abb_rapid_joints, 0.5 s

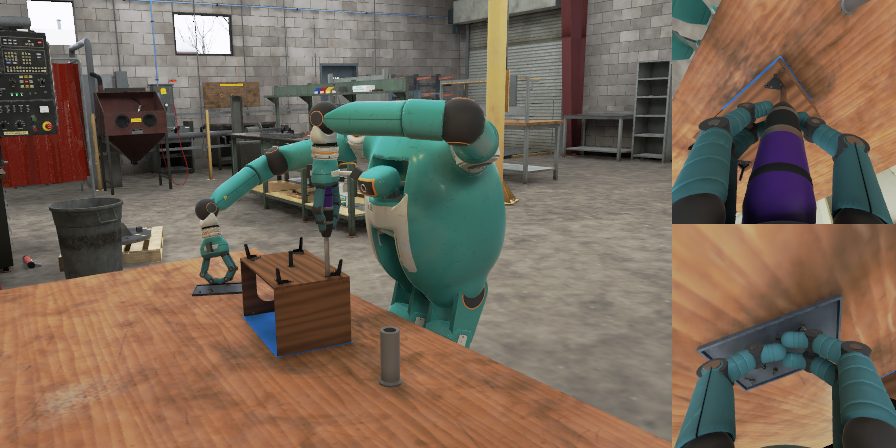R joints 58 68 -71 71 -73 63 48, 477 -380 772, -2 30 -96, -75 62 21, 0, tips 0 -7 128, 12 6 130, -12 4 129. L joints 97 67 -72 110 -77 89 105, 426 179 1045, 2 -3 -100, 76 65 0, 21, tips 0 19 144, 12 -20 146, -12 -18 146. Torso joints 484. Base. Camera 1099 1338 1319, -51 -84 -20, -85 52 -3
T_ROB_R: MoveAbsJ [58.2,67.5,-71.5,71.0,-72.9,62.6,48.0], vmax, fine, tool0;
T_ROB_R: g_MoveTo 0.0;
T_ROB_R: Set_thumb [0.0,-6.6,127.5];
T_ROB_R: Set_index [11.5,5.6,129.9];
T_ROB_R: Set_middle [-11.5,4.2,128.8];
T_ROB_L: MoveAbsJ [96.5,66.5,-72.4,109.6,-77.4,88.9,104.7], vmax, fine, tool0;
T_ROB_L: g_MoveTo 20.8;
T_ROB_L: Set_thumb [0.0,19.3,144.3];
T_ROB_L: Set_index [11.5,-19.6,146.0];
T_ROB_L: Set_middle [-11.5,-17.6,145.6];
Set_torso [484.4];
Set_base [0.0,0.0,0.0];

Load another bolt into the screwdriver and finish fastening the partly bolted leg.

T_ROB_R: MoveAbsJ [58.9,68.6,-71.2,72.1,-72.7,63.5,48.7], vmax, fine, tool0;
T_ROB_R: Set_thumb [0.0,-2.3,125.9];
T_ROB_R: Set_index [11.5,2.0,128.3];
T_ROB_R: Set_middle [-11.5,2.2,128.8];
T_ROB_L: MoveAbsJ [96.1,66.6,-72.6,109.9,-77.8,88.3,104.6], vmax, fine, tool0;
T_ROB_L: g_MoveTo 6.1;
T_ROB_L: Set_thumb [0.0,-10.0,128.9];
T_ROB_L: Set_index [11.5,5.6,135.4];
T_ROB_L: Set_middle [-11.5,2.5,137.6];
Set_base [-0.1,0.1,0.0];
